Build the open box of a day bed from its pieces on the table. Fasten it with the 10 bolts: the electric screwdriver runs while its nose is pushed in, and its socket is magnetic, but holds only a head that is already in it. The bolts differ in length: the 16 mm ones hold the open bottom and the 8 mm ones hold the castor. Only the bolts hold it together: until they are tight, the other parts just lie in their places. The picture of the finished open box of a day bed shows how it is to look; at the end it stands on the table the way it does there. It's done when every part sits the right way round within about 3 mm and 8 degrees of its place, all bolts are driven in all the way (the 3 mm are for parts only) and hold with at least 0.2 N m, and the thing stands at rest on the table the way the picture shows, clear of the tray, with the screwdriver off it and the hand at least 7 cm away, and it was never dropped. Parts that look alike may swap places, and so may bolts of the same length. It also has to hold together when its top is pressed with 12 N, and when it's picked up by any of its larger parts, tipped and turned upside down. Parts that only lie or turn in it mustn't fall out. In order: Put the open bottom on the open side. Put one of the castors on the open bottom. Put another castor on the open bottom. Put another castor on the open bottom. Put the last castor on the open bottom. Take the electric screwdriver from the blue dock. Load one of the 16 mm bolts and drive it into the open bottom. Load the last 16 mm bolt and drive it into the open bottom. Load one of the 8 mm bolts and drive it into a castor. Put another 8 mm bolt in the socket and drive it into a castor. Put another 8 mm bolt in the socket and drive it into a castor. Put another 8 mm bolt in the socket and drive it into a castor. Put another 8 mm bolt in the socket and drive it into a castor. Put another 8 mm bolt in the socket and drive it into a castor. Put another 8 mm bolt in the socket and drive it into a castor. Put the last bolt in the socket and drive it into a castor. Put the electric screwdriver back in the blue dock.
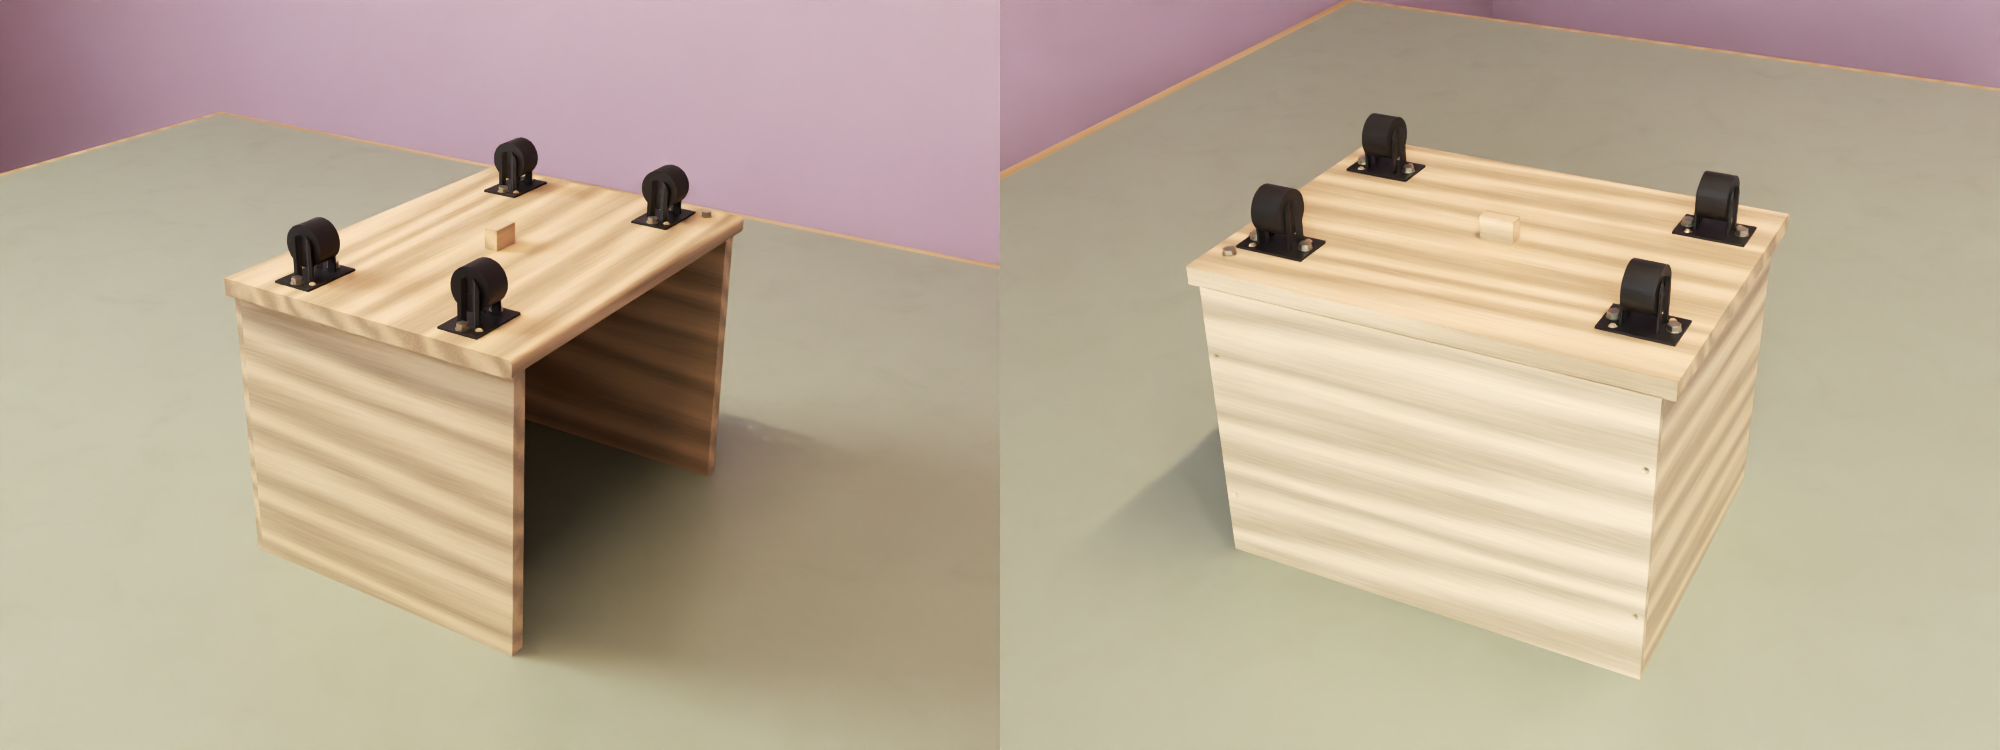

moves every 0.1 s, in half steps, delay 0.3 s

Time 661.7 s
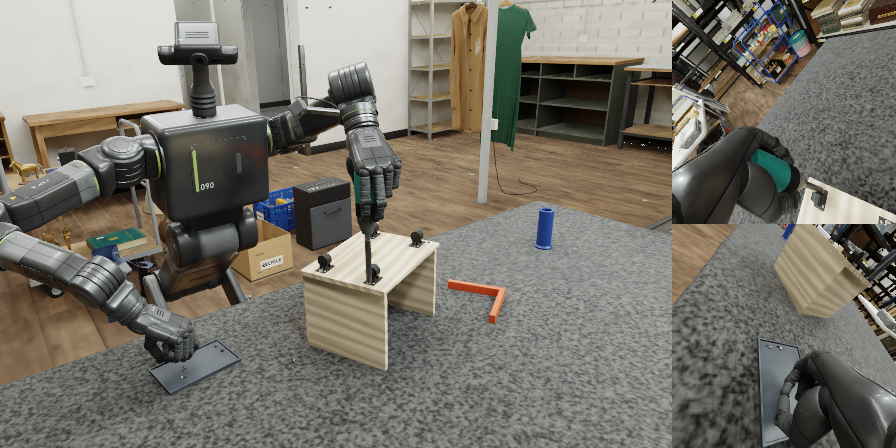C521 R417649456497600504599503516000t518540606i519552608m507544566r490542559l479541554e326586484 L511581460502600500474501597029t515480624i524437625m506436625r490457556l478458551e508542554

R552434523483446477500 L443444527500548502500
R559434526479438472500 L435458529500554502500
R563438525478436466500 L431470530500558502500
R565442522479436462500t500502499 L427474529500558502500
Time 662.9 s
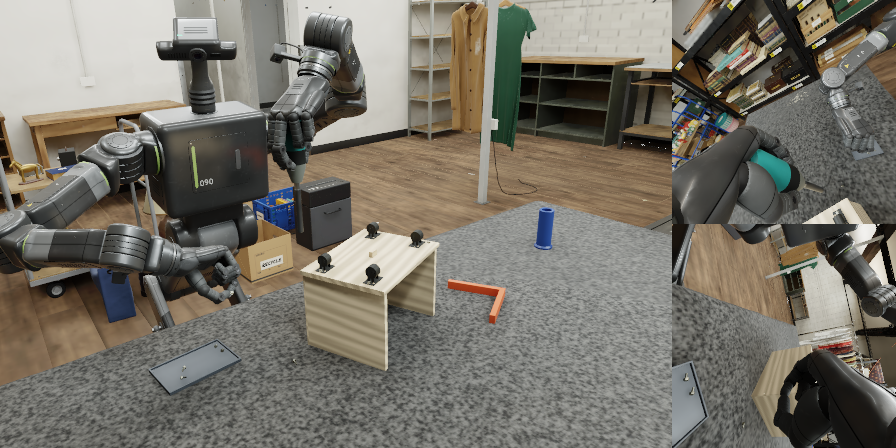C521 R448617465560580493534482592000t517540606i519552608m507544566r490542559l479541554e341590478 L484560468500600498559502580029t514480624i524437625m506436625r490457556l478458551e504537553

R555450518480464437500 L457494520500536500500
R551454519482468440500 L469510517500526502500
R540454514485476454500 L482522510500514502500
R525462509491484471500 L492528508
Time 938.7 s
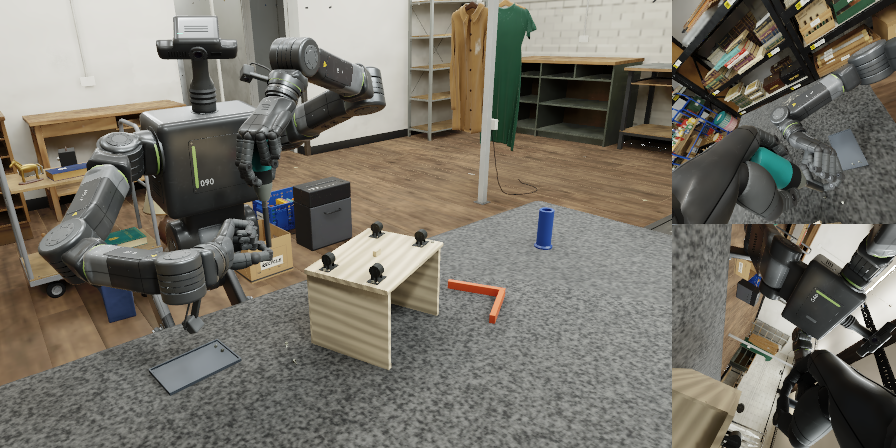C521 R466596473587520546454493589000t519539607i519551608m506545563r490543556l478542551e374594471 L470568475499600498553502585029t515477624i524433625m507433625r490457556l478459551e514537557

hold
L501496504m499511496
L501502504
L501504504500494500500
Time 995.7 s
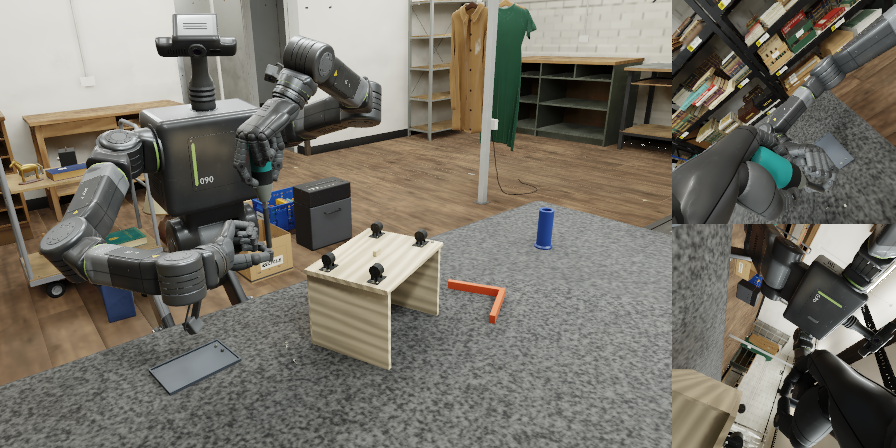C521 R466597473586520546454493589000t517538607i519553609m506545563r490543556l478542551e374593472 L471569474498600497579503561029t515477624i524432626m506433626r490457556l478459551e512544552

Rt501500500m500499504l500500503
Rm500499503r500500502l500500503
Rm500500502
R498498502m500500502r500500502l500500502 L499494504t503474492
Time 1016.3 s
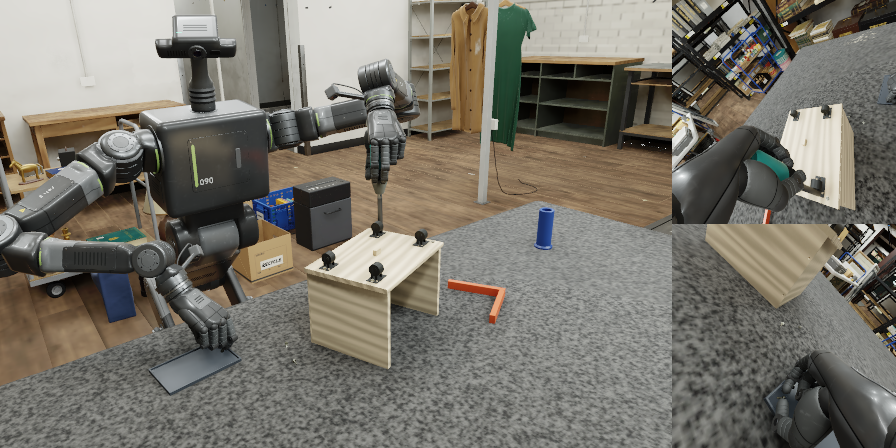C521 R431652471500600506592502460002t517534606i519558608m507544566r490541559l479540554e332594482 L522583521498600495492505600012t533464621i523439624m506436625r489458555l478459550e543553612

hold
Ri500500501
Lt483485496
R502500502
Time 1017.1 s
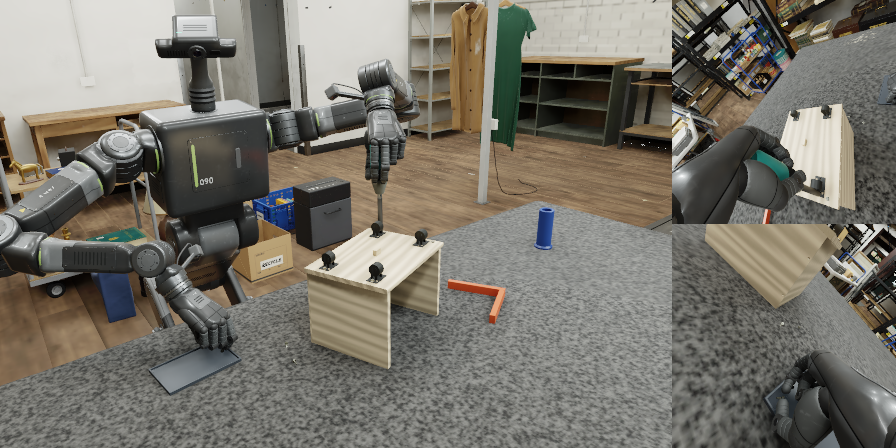C521 R431652471500600506592502460002t517534606i519558609m507544566r490541559l479540554e332594482 L522583521498600495492505600012t533464621i523439624m506436625r489458555l478459550e543553612

R498482498498500500500i500500499
R497470495i500500499
R495466489i500502499m500499504r500500502l500500502
R497474486m500499505
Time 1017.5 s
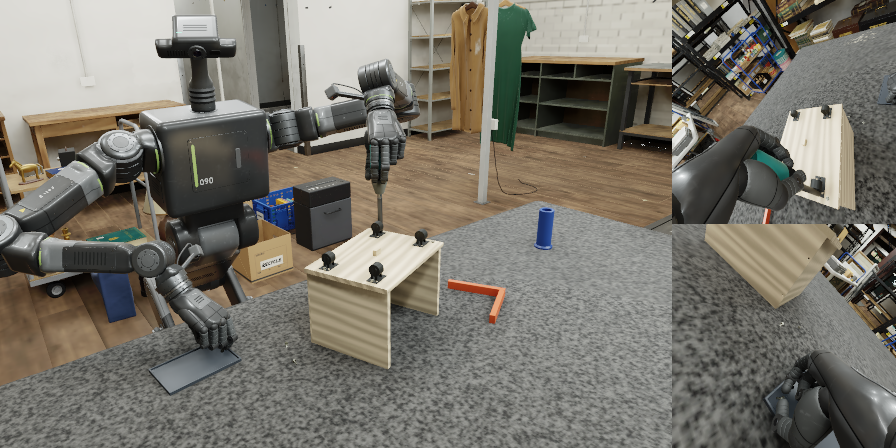C521 R431651471500600506592503460002t517534606i519558609m507544566r490541559l479540554e332594482 L522583521498600495492505600012t533464621i523439624m506436625r489458555l478459551e543553612

R498486490m500500506
Ri499500500m500500504r500500502l500500502
hold
Rr500500502l500500502
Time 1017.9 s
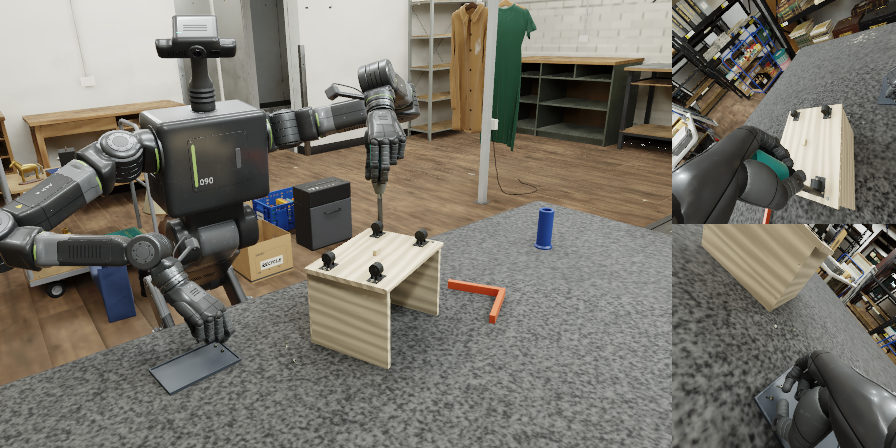C521 R430646469500600505592502460002t517534606i519559608m507543570r490541561l478540555e330591482 L522583521498600495492504600012t533464621i523439624m506436625r489458555l478459551e543553612

Rm500500501r500500502
Rr500500502
Rl500499501
Rr500499501
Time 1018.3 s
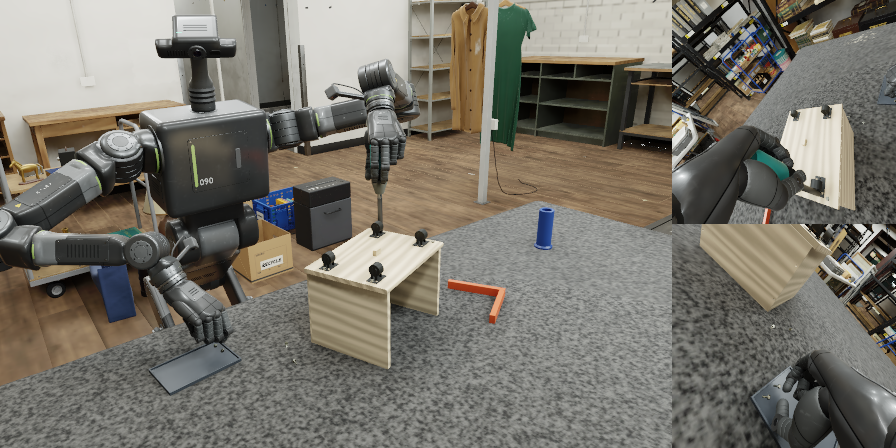C521 R429646469500600505592502460002t518534606i518560608m507543573r490541563l478540557e330591482 L522583521498600495492504600012t533464621i523439624m506436625r489458555l478459551e543553612

Rr500499501
Rl501500501
Rl501500501 L505510505t489489497i499509497m499511496
Lt495496499i500503499m500504499l500500501
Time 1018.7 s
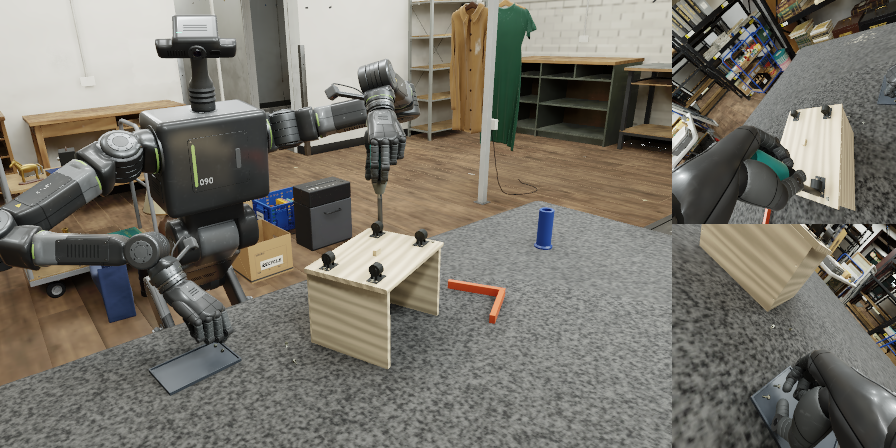C521 R429646469500600505592502460002t518534606i518560608m507543574r490541565l478540559e330591482 L522583521498600495492504600012t533464621i523439624m506436625r489458555l478459551e543553612

Lt500501500i500499500m500499500l500500501
Lt499502500i499499500l501500500
Lt498503501i499499500m500499500l501500500
Lt497503501i499499500m500498500
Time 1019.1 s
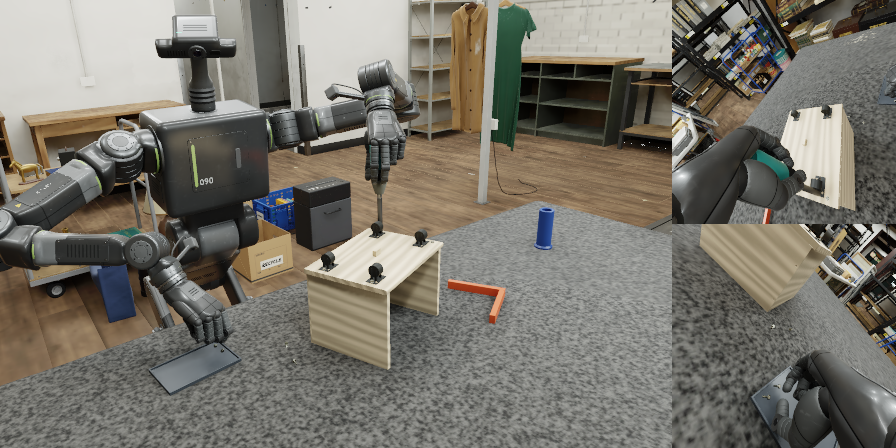C521 R429646469500600505592502460002t518534606i518560608m507543574r490540566l479539560e330591482 L522583521499600495492505600012t534464621i524439624m506435625r489458555l478459551e543553612

L503508503t494508502i500495500m500495500r500501502l500501501
Lt492515503i500491500m500493500r501503504l500500503
Lt483517503i500491500m500495500r501501507l501501503
Lt482514502i500495500r501501507l501502505
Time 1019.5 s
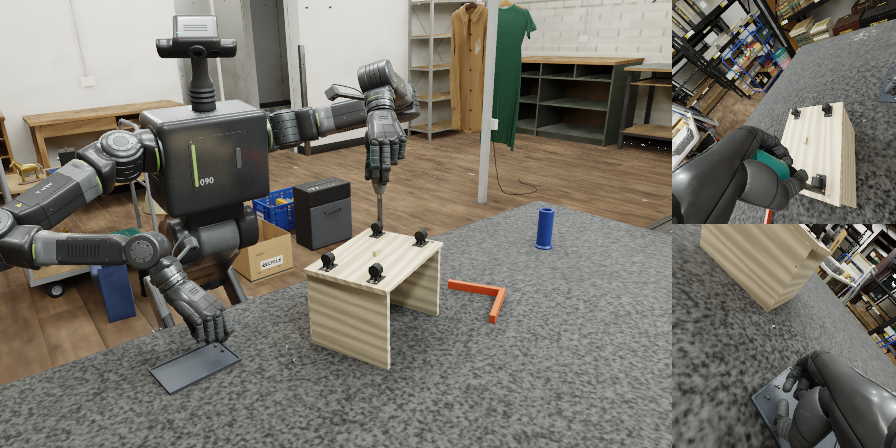C521 R429646469500600505592502460002t518534606i518560608m507543574r490540566l479539560e330591482 L522583521500600496492504600016t536465621i524436625m506433625r489458555l478459551e543553611

Lt483509500r501500511l501501503
Lt484504499
Lt493501500i500502500m500503500r500499506l501500504
Lt502498500i500504500m500505500r500499500
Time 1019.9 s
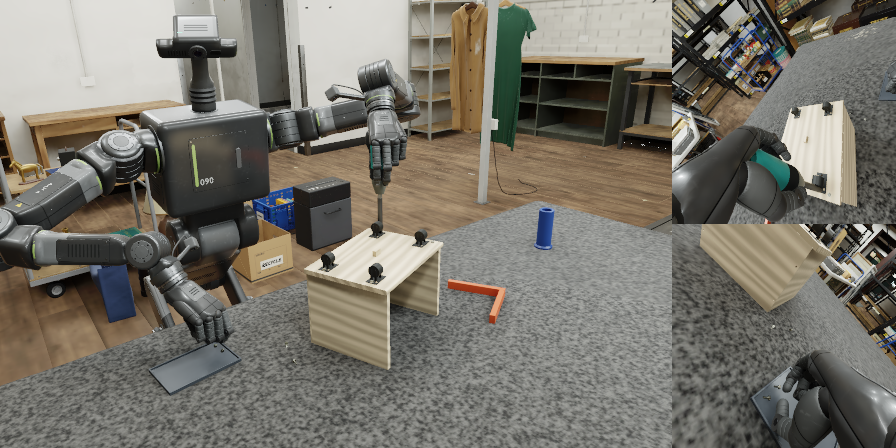C521 R430646469500600505592502460002t518534606i518560608m507543574r490540566l479539560e330591482 L523583521500600497492503600041t521483624i524426625m506427625r490460561l478460555e543553611

Lt506498501m500505500r500500499
Lt505498500i500504500m500505500r500500498
Li500504500m500505500r500500499
Lm500505500
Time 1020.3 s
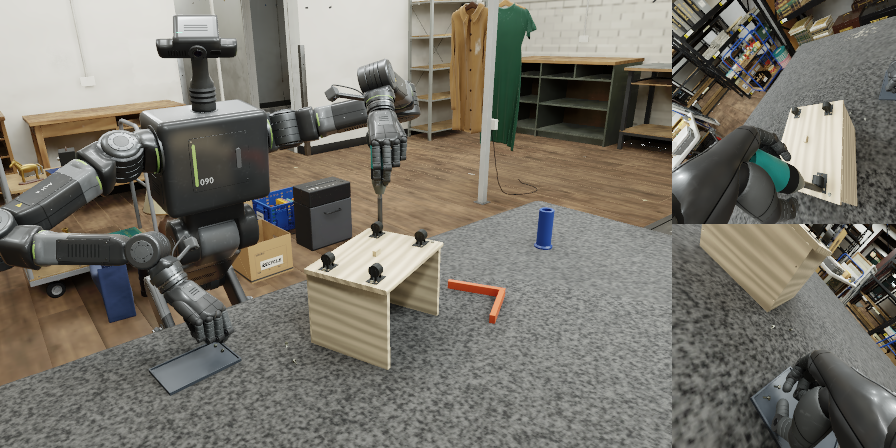C521 R430646469500600505592502460002t518534606i518560608m507543574r490540566l479539560e330591482 L523583521501600497492503600043t510486624i524428625m506429625r490460568l479461559e543553611

Li500504500m500505500
Lm500500499
Li500504500m500499499
Li500504500
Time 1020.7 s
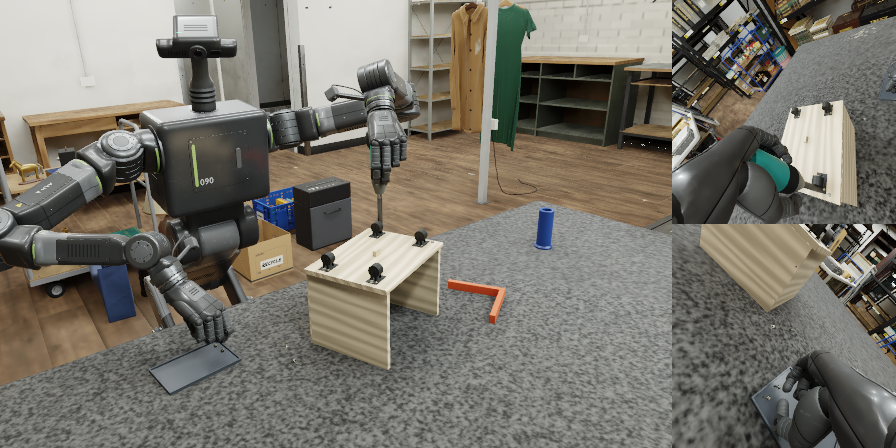C521 R429646469500600505592502460002t518534606i518560608m507543574r490540566l479539560e330591482 L523583521501600497492503600036t514485624i524433625m506434626r490460567l479461560e543553611

Lt501494500i500501500m500503499
Lt501483498i499505498m500508498r500500497l500500498
Lt502474495i498510497m499512496
Lt502473494i498512496m499513495r500500497l501500497
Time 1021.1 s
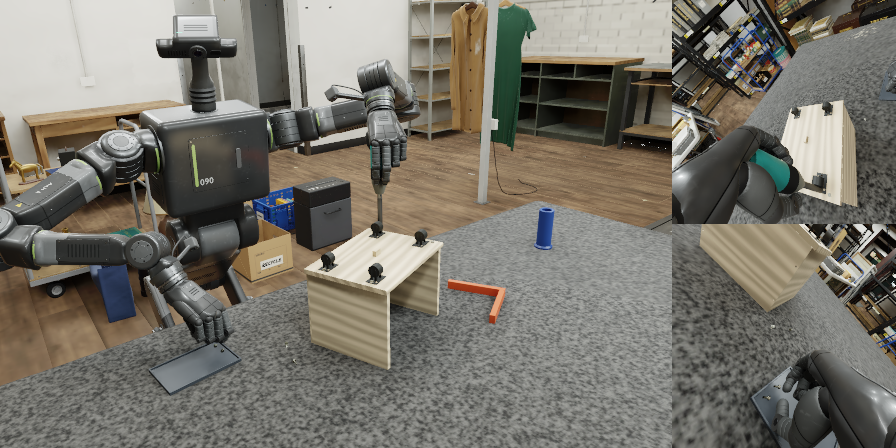C521 R429646469500600505592502460002t518534606i518560608m507543574r490540566l479539560e330591482 L523583521501600497492503600035t515485624i524436625m506434625r490460567l479461560e543553611

Lr500500497
L501500504r500500497l501500497
L501492506r500500497
L502486508t501475493r500500497l500500498
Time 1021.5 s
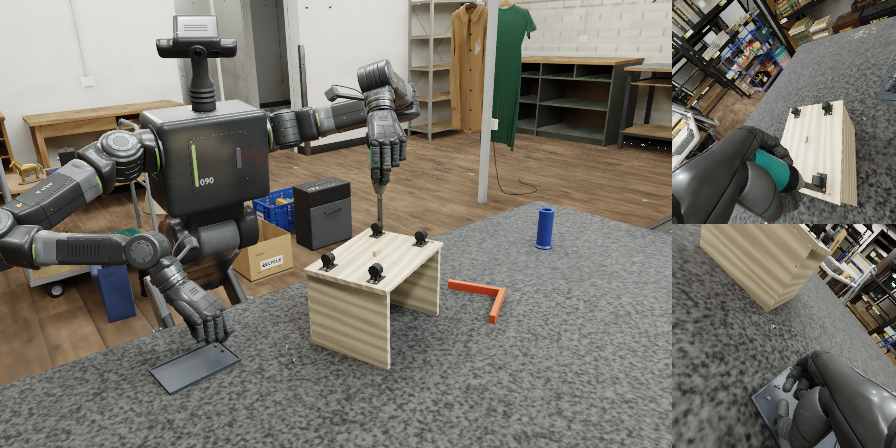C521 R429646469500600505592502460002t518534606i518560608m507543574r490540566l479539560e330591482 L523584521501600497492503600029t515480624i523437625m506436625r490460565l479461558e543553611

L502482508r500500497l500500498
L499482506l500500498
R498496502 Lt500476493i498513495r500500497l500500498
Ll500499498
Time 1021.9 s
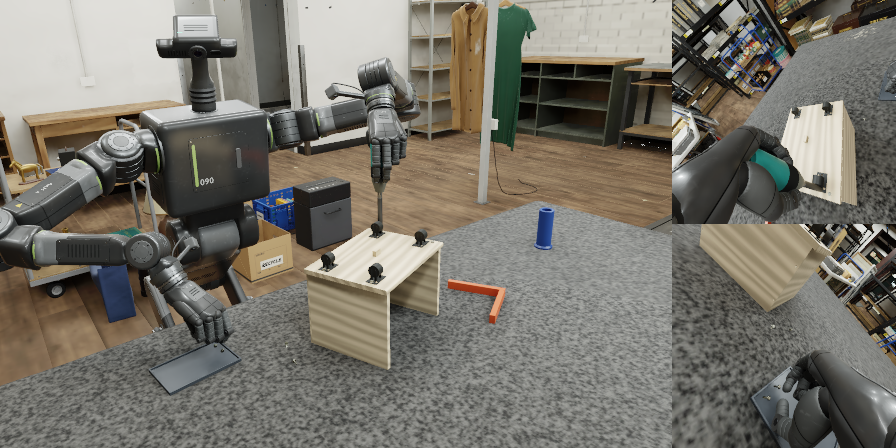C521 R430646469500600505592502460002t518534606i518560608m507543574r490540566l479539560e330591482 L523583522500600497492503600029t516479624i524436625m506436625r490460562l479461555e543553611

Lr500499497
Li498512496
Lr500499497l500499499
hold
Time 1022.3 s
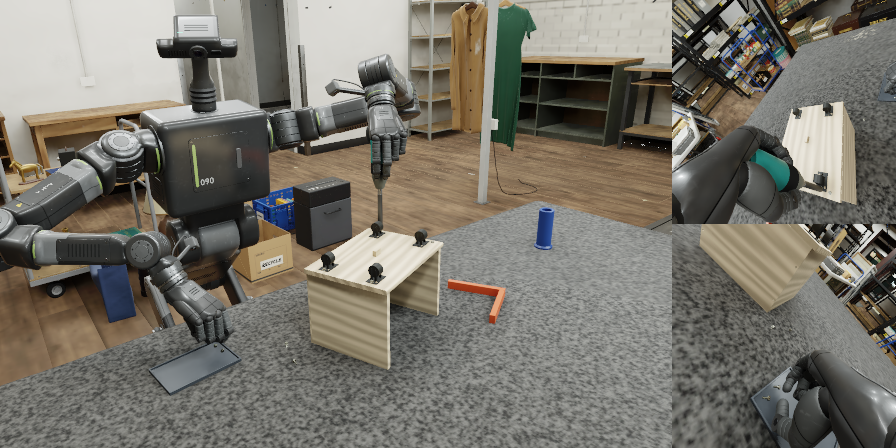C521 R430646469500600505592502460002t518534606i518560608m507543574r490540566l479539560e330591482 L523581522500600497492503600029t515480624i523436625m506436625r490460560l479460553e543552612

L498496502l500499499
Lr500499498
hold
hold
Lt500476494r500499498
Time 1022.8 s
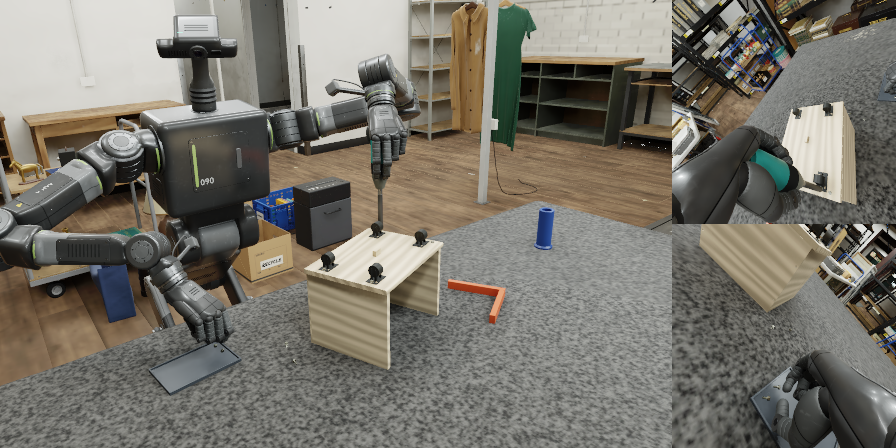C521 R430646469500600505592502460002t518534606i518560608m507543574r490540566l479539560e330591482 L523581522500600497492503600029t515479624i523436625m506436625r490458558l478458551e543552612

hold
hold
Lr500499498
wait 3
L498494502
L501490506
L504482507
L504470507t500476493
L499460504
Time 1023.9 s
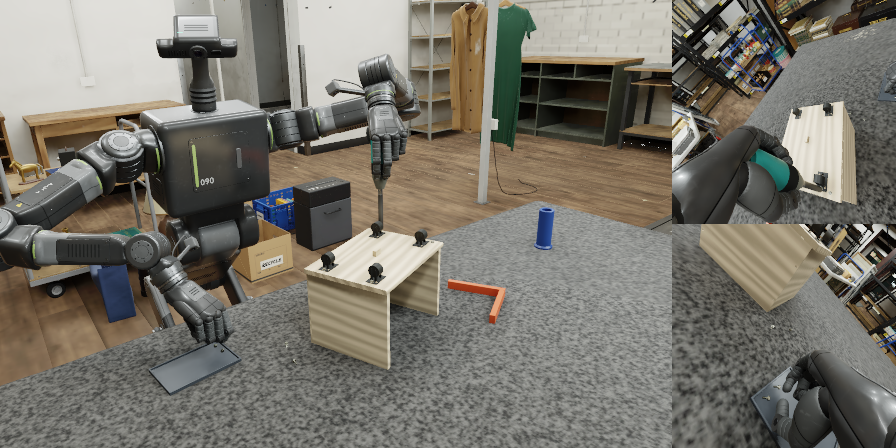C521 R430646469500600505592502460002t518534606i518560608m507543574r490540566l479539560e330591482 L523581522500600497492503600029t515480624i523436625m506436625r490457557l478458551e543552612

L497458503
L498462502
L498476502
hold
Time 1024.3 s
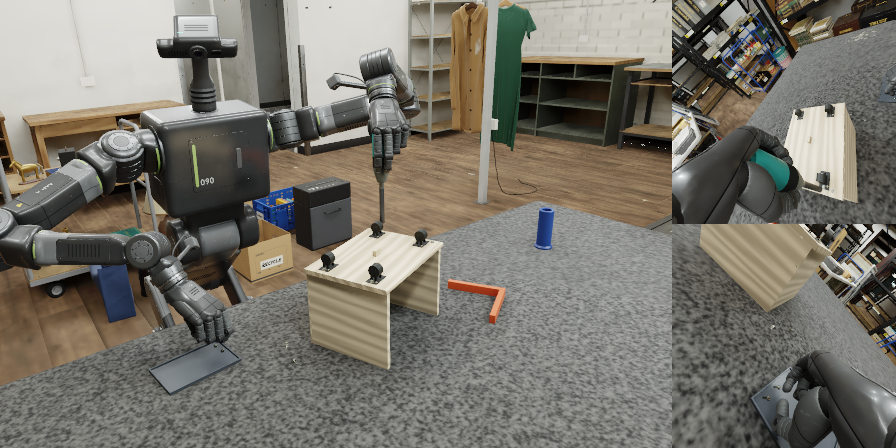C521 R430646469500600505592502460002t518534606i518560608m507543574r490540566l479539560e330591482 L524577523500600497492503600029t514480624i523436625m506436625r490457557l478458551e542551612

hold
hold
hold
Lt500476494
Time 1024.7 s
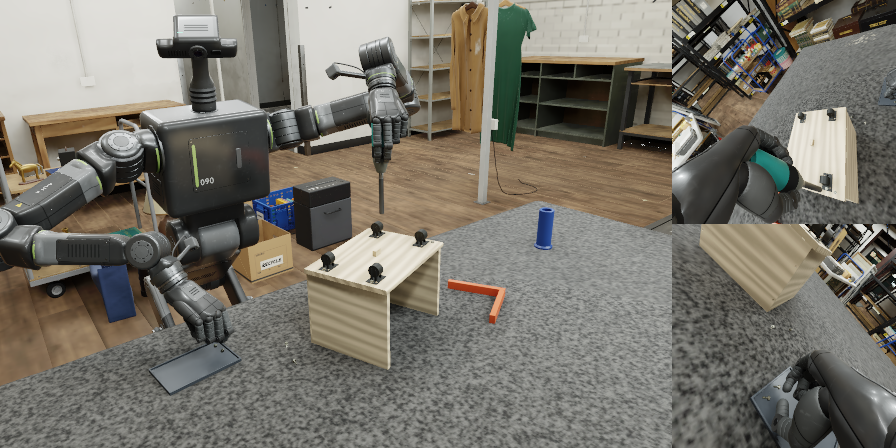C521 R430646469500600505592502460002t518534606i518560608m507543574r490540566l479539560e330591482 L523572523500600497492503600029t514480624i523436625m506436625r490457557l478458551e542549610

Lm500513494
hold
hold
hold
hold
hold
hold
hold
hold
hold
hold
hold
Li499511496
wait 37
R500496502
R500492502t500503499i500497499m500500499r500500499l500500499
R503488505500502500500t501505498i501495498m500500497r500500497l500500497
R507490513500506500500t501506497i501494497l501500497
R513496520500510500500t500503499i500497499m500500497r500500497
